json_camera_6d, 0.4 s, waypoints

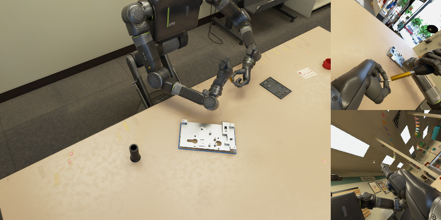R 260 -250 1262, -21 -94 28, 84 -32 -43, 0, tips 67 94 79, 21 47 84, 5 41 80, -12 37 76, -29 47 78. L 351 -145 1393, -90 43 -2, -41 -84 35, 0, tips 18 -38 106, 19 -52 108, 6 -44 69, -10 -41 62, -21 -40 56. Base. Camera 1057, 0 -64 -77
{"right": {"position": [0.260, -0.250, 1.262], "rotation": [-0.496, -0.147, -0.856, 0.843, -0.320, -0.433], "gripper": 0.000, "thumb": [0.067, 0.094, 0.079], "index": [0.021, 0.047, 0.084], "middle": [0.005, 0.041, 0.080], "ring": [-0.012, 0.037, 0.076], "little": [-0.029, 0.047, 0.078]}, "left": {"position": [0.351, -0.145, 1.393], "rotation": [-0.132, -0.327, -0.936, -0.407, -0.843, 0.352], "gripper": 0.000, "thumb": [0.018, -0.038, 0.106], "index": [0.019, -0.052, 0.108], "middle": [0.006, -0.044, 0.069], "ring": [-0.010, -0.041, 0.062], "little": [-0.021, -0.040, 0.056]}, "base": [0.000, 0.000, 0.000]}

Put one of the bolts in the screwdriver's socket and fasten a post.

{"right": {"position": [0.260, -0.251, 1.262], "rotation": [-0.499, -0.149, -0.854, 0.841, -0.323, -0.434], "gripper": 0.000, "thumb": [0.064, 0.096, 0.080], "index": [0.021, 0.046, 0.079], "middle": [0.006, 0.041, 0.075], "ring": [-0.012, 0.038, 0.073], "little": [-0.029, 0.047, 0.076]}, "left": {"position": [0.351, -0.143, 1.396], "rotation": [-0.013, -0.203, -0.979, -0.337, -0.921, 0.195], "gripper": 0.000, "thumb": [0.018, -0.041, 0.105], "index": [0.020, -0.050, 0.107], "middle": [0.006, -0.044, 0.069], "ring": [-0.010, -0.041, 0.062], "little": [-0.021, -0.040, 0.056]}, "base": [0.000, 0.000, 0.000]}
